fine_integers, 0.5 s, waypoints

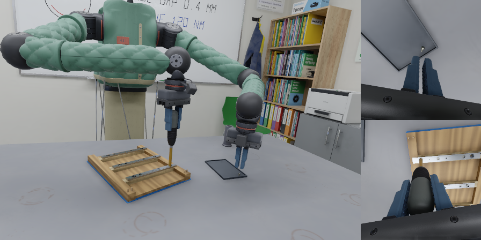R 778 68 172, 0 0 -100, 50 -87 0, 31. L 852 299 49, 2 -3 -100, 74 67 -1, 7. Camera 1452 -152 362, -91 33 -23, 33 94 7
77752,6827,17198,-30331,-8119,-60,3108,85163,29889,4928,12639,28471,-293,717

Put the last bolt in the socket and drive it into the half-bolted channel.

77774,6853,16740,-30315,-8108,-116,0,84568,30470,3937,10281,31193,350,1017
